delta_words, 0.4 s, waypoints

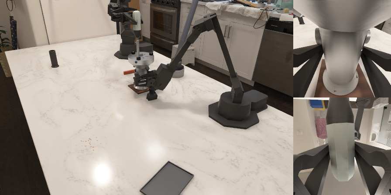R -37 209 1050, 67 14 -73, 74 3 68, 34. L -27 483 1095, -41 14 90, 91 1 41, 60. Camera 565, 0 49 87, 100 0 0

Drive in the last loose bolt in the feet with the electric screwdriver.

R right 1 down 4 away 1 tipaway 0 close 5 L right 0 tipaway 0 close 4
